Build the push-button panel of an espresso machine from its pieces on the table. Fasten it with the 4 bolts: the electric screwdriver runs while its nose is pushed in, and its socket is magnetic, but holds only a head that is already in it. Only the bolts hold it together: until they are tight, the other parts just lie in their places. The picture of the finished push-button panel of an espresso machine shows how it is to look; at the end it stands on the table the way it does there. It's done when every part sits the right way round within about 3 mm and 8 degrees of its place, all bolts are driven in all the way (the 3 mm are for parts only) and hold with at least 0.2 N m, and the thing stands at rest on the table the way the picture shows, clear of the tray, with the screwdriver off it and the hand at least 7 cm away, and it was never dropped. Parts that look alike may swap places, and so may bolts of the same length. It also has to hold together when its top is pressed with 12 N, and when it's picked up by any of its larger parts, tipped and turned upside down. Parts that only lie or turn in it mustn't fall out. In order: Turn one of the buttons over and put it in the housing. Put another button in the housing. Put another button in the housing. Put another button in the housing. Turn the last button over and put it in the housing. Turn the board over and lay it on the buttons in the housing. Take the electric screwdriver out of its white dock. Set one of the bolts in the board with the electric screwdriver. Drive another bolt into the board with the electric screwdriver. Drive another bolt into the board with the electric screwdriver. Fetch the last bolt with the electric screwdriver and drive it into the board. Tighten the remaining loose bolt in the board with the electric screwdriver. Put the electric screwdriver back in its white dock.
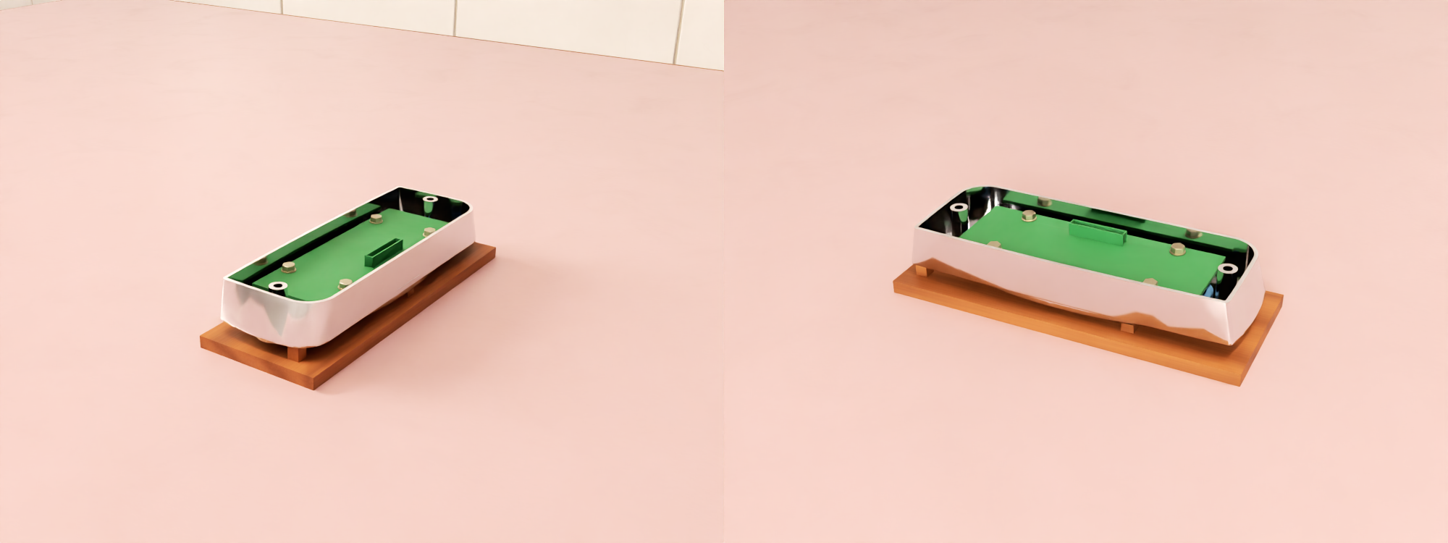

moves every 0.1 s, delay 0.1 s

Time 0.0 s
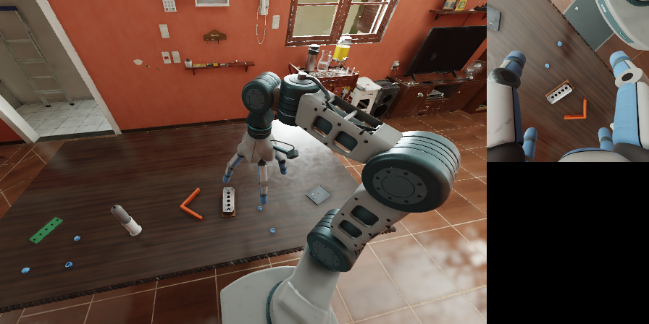C545 R510608345499600500402499481160t500407658i593500658m500593658r407500658e563551297 E489544

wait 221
Re497500495
Re493500491
Re491500490
Re489500489
Re487501488
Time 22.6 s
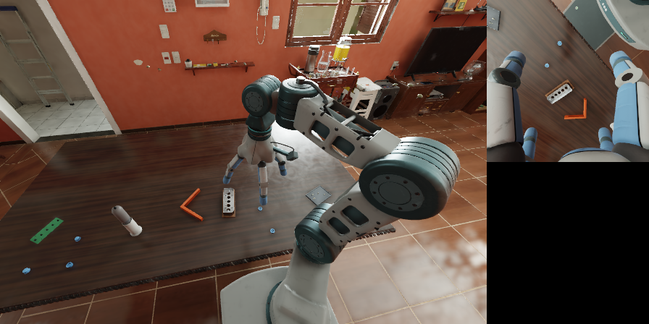C545 R511609345499600500402499481160t500407658i593500658m500593658r407500658e561553294 E489544

Re486501487
Re486500488
Re487500489
Re489501491
hold
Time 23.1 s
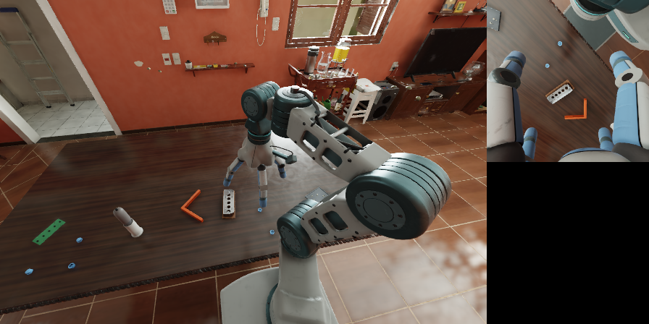C545 R511612345499600501402499481160t500407658i593500658m500593658r407500658e554555288 E489544

hold
hold
hold
hold
hold
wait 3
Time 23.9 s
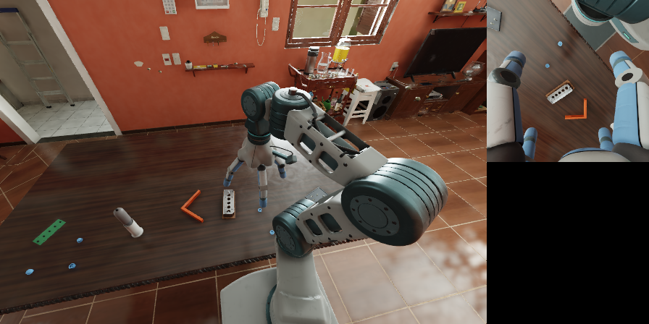C545 R511612345500600501402500481160t500407658i593500658m500593658r407500658e553556287 E489544

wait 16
B500500503
R497500499500499500500 B500500509
R494500498500498500500 B500500518
R490500497500497500500 B500500526
R488500496500497500500 B500500533
R488500496500497500500e494500501 B500500540
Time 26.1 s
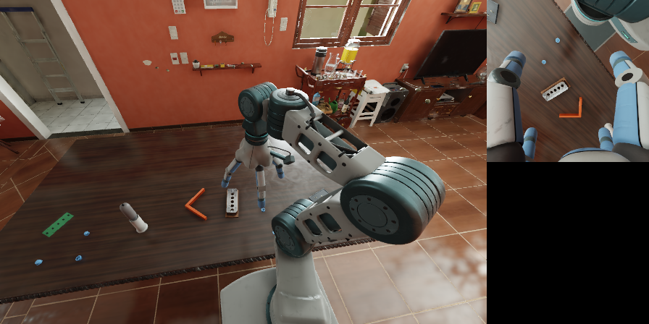C545 R508612344499600501402500479160t500407658i593500658m500593658r407500658e552556288 E489544

R489500496500497500500 B500500546
R490500496500496500500 B500500552
R491500497500496500500 B500500558
R491500497500497500500 B500500564
R491500496500498500500 B500500569
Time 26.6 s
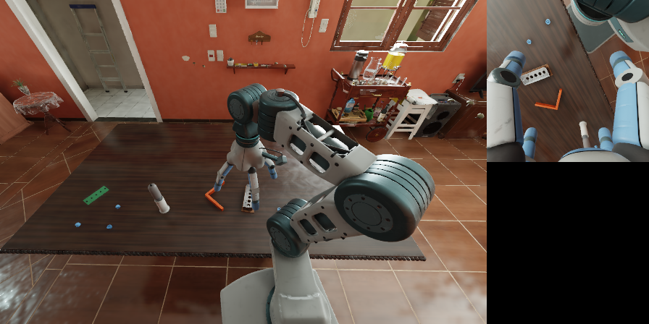C545 R503612342499600501404500473160t500407658i593500658m500593658r407500658e550556289 E489544

R492500496500498500500 B500500573
R493500497500498500500 B500500576
R494500498500498500500e496501499 B500500579
R495500498500498500500 B500500582
R496500498 B500500584
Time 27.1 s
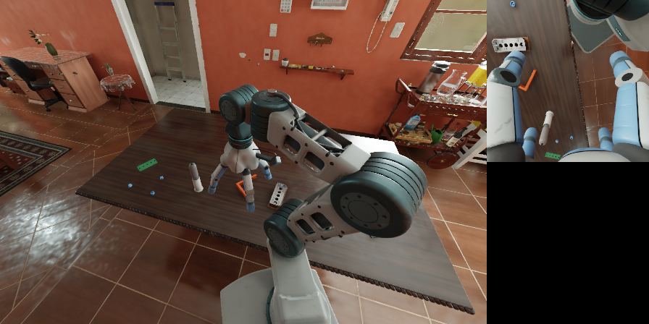C545 R499612341500600500405500469160t500407658i593500658m500593658r407500658e549556290 E489544

R497500498500499500500 B500500584
B500500584
B500500583
B500500582
R501500501 B500500580
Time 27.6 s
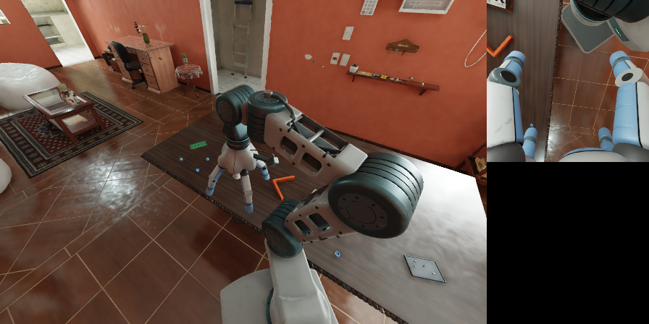C545 R497612340500600500405500467160t500407658i593500658m500593658r407500658e548556290 E489544

R502500501 B500500577
R503500501500501500500 B500500574
R505500502 B500500569
R506500503500502500500 B500500564
R507500503500502500500 B500500559
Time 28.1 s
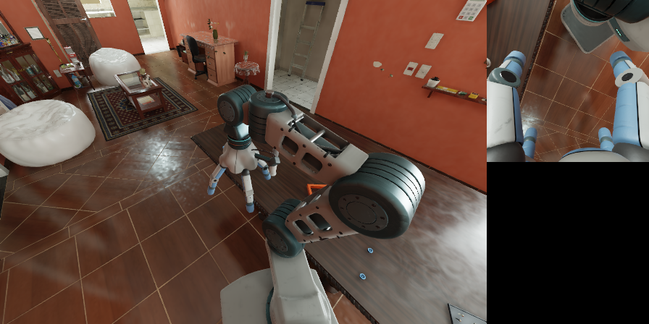C545 R499612341500600500405500468160t500407658i593500658m500593658r407500658e548556290 E489544

R508500503500502500500 B500500553
R508499503500503500500 B500500547
R509499504500503500500 B500500540
R510500504500503500500 B500500533
R511500504500503500500e506500498 B500500525
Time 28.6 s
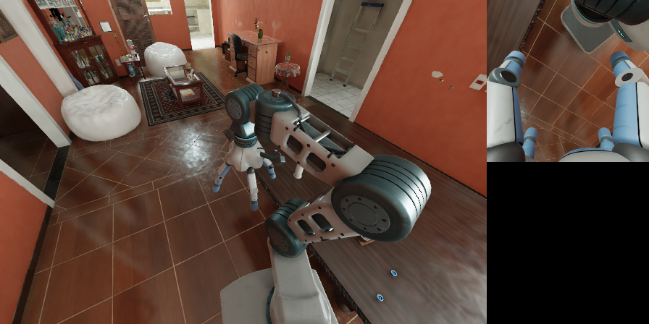C545 R503612343500600500404500473160t500407658i593500658m500593658r407500658e549556288 E489544

R511500504500504500500 B500500517
R511500504500504500500 B500500510
R511500503500504500500 B501500503
R510499503 B507500500
R508499503500502500500 B516500499
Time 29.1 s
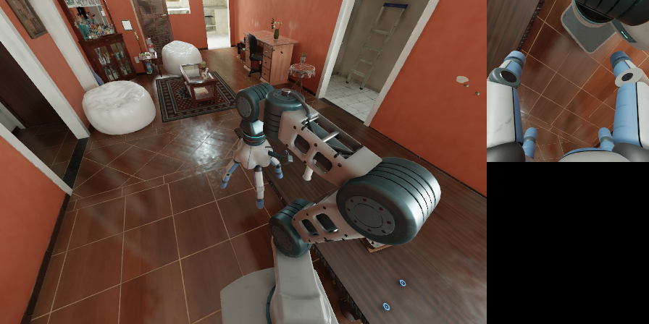C545 R508612344500600500402500479160t500407658i593500658m500593658r407500658e551556287 E489544

R504501503 B526500500
R502501502500501500500 B535500500
B543500500
B549500500
B556500501
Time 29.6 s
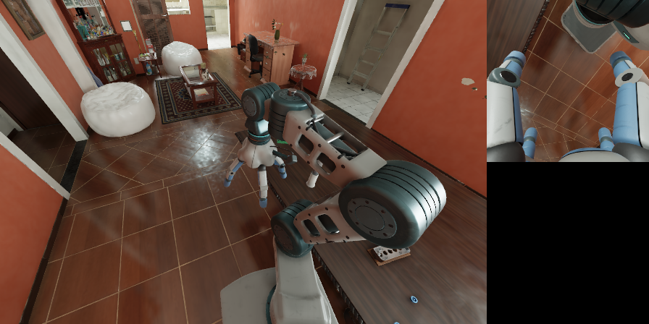C545 R511612345500600501402500481160t500407658i593500658m500593658r407500658e552556287 E489544

R499500500 B561500501
B565500501
B568500501
B569500501
B569500501
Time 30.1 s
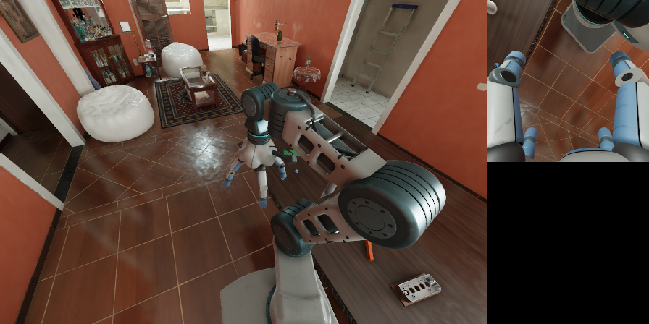C545 R511612345500600501402500481160t500407658i593500658m500593658r407500658e551556290 E489544

B568500501
B564500501
B560500501
B555500500
B548500500
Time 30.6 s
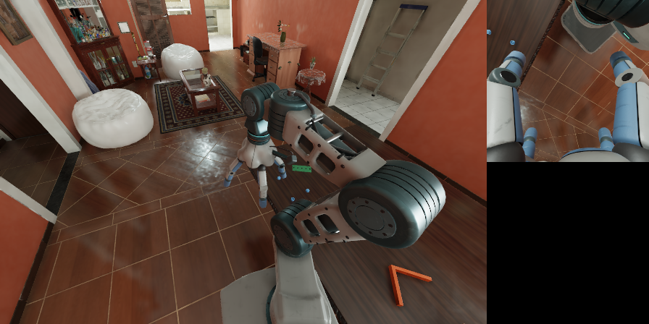C545 R511612345500600501402500481160t500407658i593500658m500593658r407500658e552556286 E489544

B540500500
B532500501
B523500501
B514500500
hold
